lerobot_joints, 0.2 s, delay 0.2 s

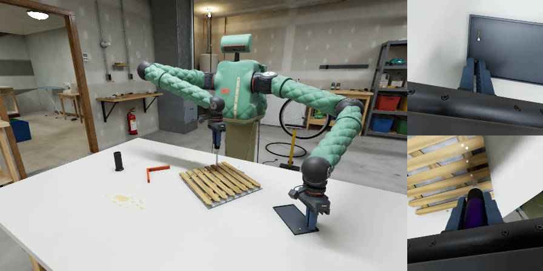R joints 101 17 -110 112 -87 69 -53, 616 111 172, -1 2 -100, -56 -83 -1, 30. L joints 70 60 -85 78 -104 71 -37, 852 596 19, 9 8 -99, -84 -54 -12, 6. Torso joints 678. Base. Camera 1536 539 539, -83 -46 -31, -48 88 0
{"right_j1.pos": 100.5, "right_j2.pos": 17.2, "right_j3.pos": -110.3, "right_j4.pos": 112.0, "right_j5.pos": -86.7, "right_j6.pos": 69.4, "right_j7.pos": -53.4, "right_grip.pos": 27, "left_j1.pos": 69.7, "left_j2.pos": 60.2, "left_j3.pos": -85.1, "left_j4.pos": 78.1, "left_j5.pos": -103.9, "left_j6.pos": 71.2, "left_j7.pos": -37.0, "left_grip.pos": 5, "t1.pos": 678.0, "forward.pos": 0.0, "left.pos": 0.0, "turn_left.pos": 0.0}

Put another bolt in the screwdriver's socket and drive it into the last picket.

{"right_j1.pos": 100.1, "right_j2.pos": 17.0, "right_j3.pos": -110.5, "right_j4.pos": 111.7, "right_j5.pos": -86.9, "right_j6.pos": 69.2, "right_j7.pos": -53.5, "right_grip.pos": 18, "left_j1.pos": 69.7, "left_j2.pos": 60.2, "left_j3.pos": -85.1, "left_j4.pos": 78.1, "left_j5.pos": -104.0, "left_j6.pos": 71.0, "left_j7.pos": -36.9, "left_grip.pos": 5, "t1.pos": 677.7, "forward.pos": 0.0, "left.pos": 0.0, "turn_left.pos": 0.0}
